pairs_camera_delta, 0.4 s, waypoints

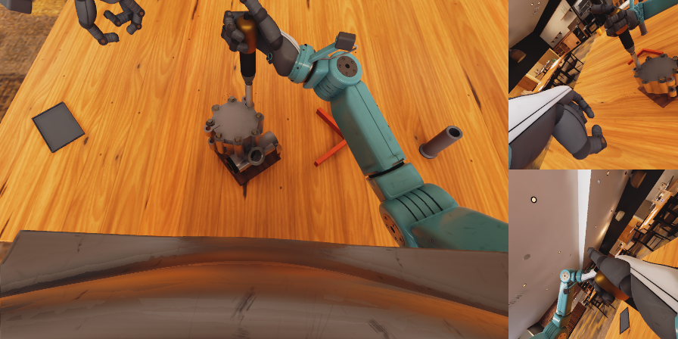R -56 -202 375, -84 32 -43, -45 -86 25, 0, tips 68 94 79, 21 41 84, 5 33 75. L -257 -261 480, 0 39 92, -78 57 -25, 8, tips 18 -30 107, 18 -64 108, 7 -43 74. Base. Head 3 66. Camera 594, 0 -40 -92

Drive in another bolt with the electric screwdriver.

R: position x=+0 y=-1 z=-1 rotation rx=-1.1 ry=+0.0 rz=+0.2 thumb thumb_x=-4 thumb_y=+2 thumb_z=+1 index index_x=+1 index_y=-1 index_z=-7 middle middle_x=+0 middle_y=+2 middle_z=-8 | L: position x=+0 y=+0 z=+1 rotation rx=+0.1 ry=-0.1 rz=+0.0 grip=+1 thumb thumb_x=+0 thumb_y=+0 thumb_z=-1 index index_x=+0 index_y=+0 index_z=+0 middle middle_x=+0 middle_y=+0 middle_z=+0 | base forward=+0 left=+0 turn_left=+0.0
